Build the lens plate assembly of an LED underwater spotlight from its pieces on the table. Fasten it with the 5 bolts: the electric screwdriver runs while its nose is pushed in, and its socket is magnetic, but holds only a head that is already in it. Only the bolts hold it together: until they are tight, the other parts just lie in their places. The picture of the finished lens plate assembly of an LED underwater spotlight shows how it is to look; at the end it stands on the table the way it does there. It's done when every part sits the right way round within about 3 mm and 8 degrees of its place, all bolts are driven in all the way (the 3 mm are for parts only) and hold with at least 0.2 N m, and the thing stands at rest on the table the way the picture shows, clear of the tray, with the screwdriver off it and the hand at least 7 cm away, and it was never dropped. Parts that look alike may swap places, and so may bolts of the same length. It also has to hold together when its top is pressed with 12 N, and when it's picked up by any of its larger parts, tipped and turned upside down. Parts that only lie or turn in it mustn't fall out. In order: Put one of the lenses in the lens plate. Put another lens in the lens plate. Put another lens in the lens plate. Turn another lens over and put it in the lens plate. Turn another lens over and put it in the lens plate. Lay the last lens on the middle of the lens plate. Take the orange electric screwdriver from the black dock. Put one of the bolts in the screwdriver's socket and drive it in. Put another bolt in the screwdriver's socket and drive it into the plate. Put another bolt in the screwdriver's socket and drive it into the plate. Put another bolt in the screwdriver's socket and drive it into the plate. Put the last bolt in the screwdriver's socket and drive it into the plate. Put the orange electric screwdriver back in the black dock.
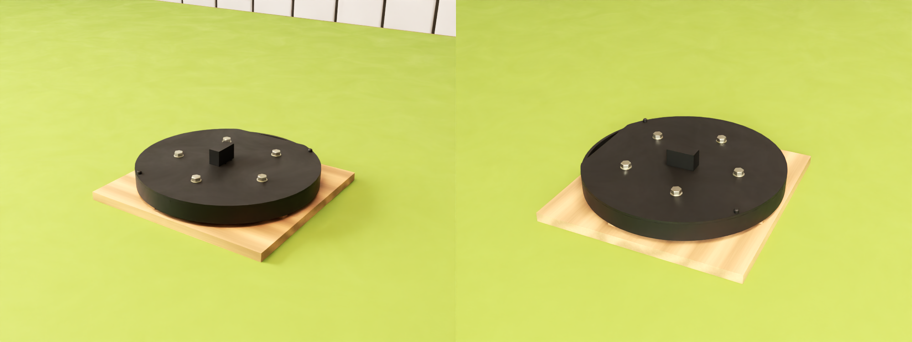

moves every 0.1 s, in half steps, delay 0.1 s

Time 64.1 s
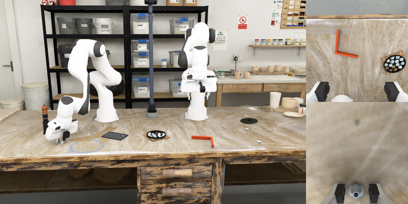C514 R357653622473594521562500578033e395514679 L563584605500600500400500496080e585494717

R500504500
hold
R500502500
R500502498
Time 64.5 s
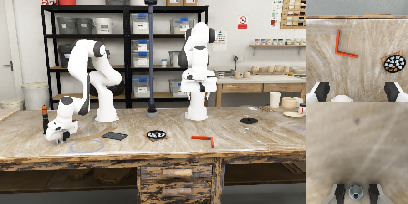C514 R357653622473594521562500578033e395514678 L563584605500600500400500496080e585494717

hold
R500502500
R498502502
hold
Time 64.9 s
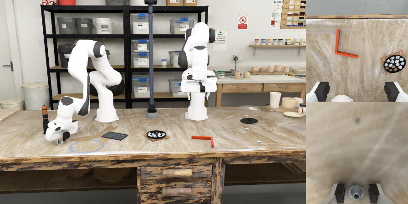C514 R357654621473594521562500578033e395515678 L563584605500600500400500496080e585494717

hold
R500502500
hold
R502504500
hold
R500500500
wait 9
R502500500500500500496
hold
R502500500500500500496
